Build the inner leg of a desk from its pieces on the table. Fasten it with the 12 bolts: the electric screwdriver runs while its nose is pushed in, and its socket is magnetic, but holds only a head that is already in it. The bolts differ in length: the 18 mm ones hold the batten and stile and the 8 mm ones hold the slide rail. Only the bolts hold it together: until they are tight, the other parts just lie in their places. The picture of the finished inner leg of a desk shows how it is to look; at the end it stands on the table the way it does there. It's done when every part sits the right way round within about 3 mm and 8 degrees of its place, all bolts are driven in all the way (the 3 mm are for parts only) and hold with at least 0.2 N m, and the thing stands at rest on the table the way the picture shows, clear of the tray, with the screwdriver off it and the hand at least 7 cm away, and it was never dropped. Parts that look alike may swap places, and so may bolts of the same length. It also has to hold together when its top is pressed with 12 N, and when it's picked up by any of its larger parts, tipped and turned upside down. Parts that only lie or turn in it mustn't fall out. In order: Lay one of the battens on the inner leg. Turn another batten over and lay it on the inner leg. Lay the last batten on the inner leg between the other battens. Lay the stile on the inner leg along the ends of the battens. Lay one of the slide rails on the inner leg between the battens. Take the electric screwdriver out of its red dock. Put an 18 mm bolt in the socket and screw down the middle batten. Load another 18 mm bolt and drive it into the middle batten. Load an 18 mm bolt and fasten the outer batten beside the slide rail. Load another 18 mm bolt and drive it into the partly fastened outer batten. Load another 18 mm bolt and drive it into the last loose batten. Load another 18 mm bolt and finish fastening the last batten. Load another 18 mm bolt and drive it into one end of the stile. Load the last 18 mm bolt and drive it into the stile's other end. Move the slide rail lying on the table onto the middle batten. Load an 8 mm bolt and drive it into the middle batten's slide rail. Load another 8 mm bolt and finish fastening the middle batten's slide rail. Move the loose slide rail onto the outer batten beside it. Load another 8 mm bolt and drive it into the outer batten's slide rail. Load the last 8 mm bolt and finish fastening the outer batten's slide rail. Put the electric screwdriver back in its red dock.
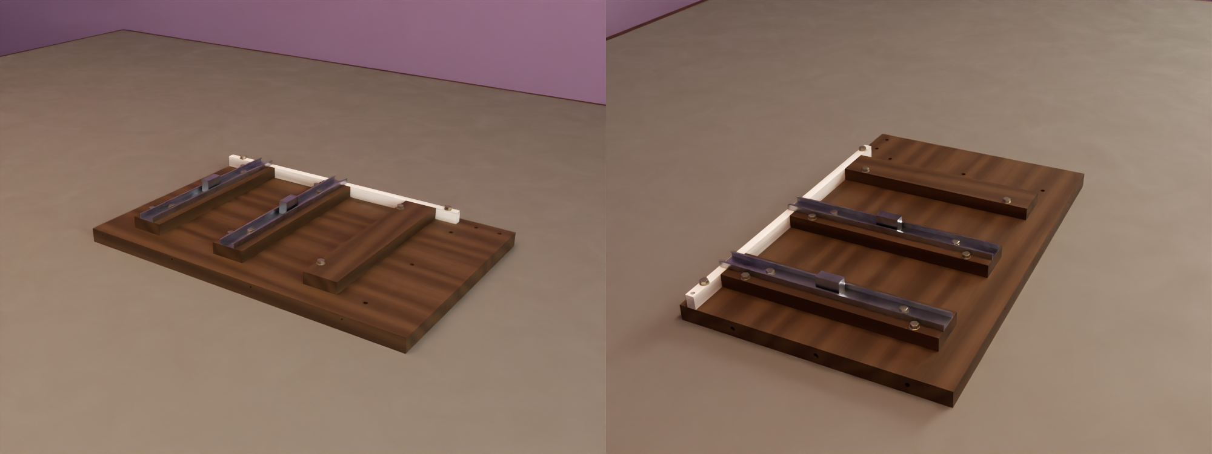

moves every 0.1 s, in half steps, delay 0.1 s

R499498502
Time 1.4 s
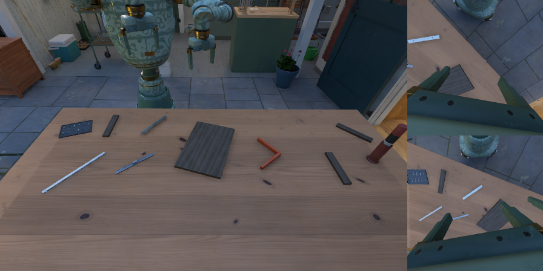C544 R440583460500600500584500554110e368527471 L499608484500600500584500555110e529566549

L499500502
hold
R500500500 L499498502
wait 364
R499504502 L500506500e504492500
R500520500 L500520500e510486499
R500538500 L500536500e515494498
R500550500e501530494 L500548500e518510494
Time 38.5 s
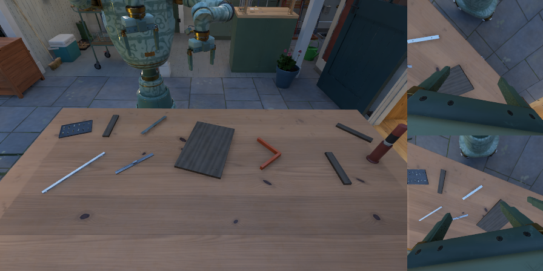C544 R440586460500600500584500555110e368531470 L499612484500600500584500555110e531564548

R501554498 L503554499e516522493
R500552500 L502552501e517526492
R499546502 L499546502e517524492
R498534503 L497534501e514514492
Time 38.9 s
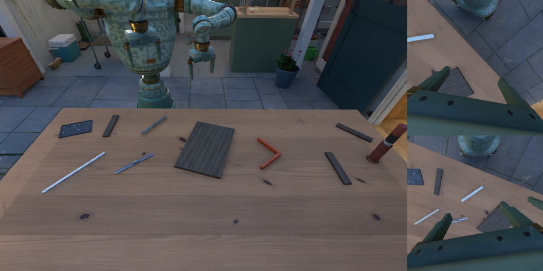C544 R440598460500600500584500554110e368540468 L499624484500600500584500555110e534569547

R498518503e498510499 L499518502
L499502502e506490499
R499496502
hold
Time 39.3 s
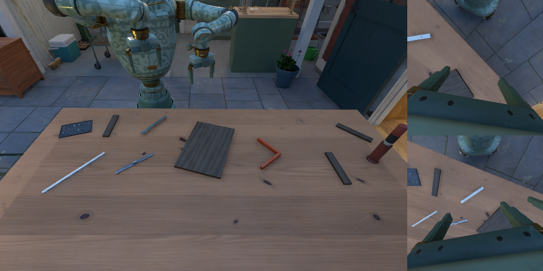C544 R440601460500600500584500554110e368540468 L499627484500600500584500555110e535568547

hold
hold
hold
hold
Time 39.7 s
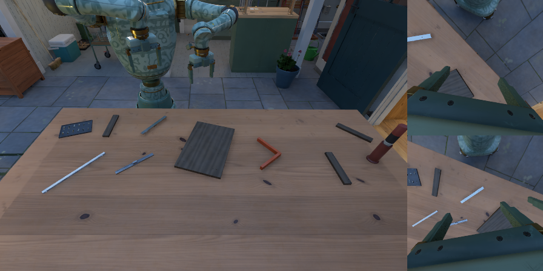C544 R440601460500600500584500554110e368541468 L499627484500600500584500555110e535569547

B502503498
B504507495
B506511492
B509516489
